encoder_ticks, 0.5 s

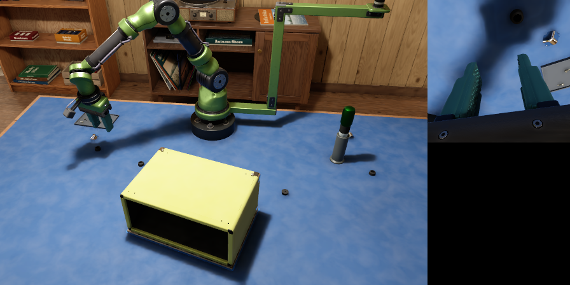R joints 45 26 -16 101 -22 72 118, 180 -352 109, -21 3 -98, -29 -96 3, 44. Camera 1140 166 814, -78 -11 -61, -13 99 -1
2562,2346,1864,3198,1793,2867,3393,44

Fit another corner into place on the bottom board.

2659,2502,1830,3035,1799,2906,3241,44
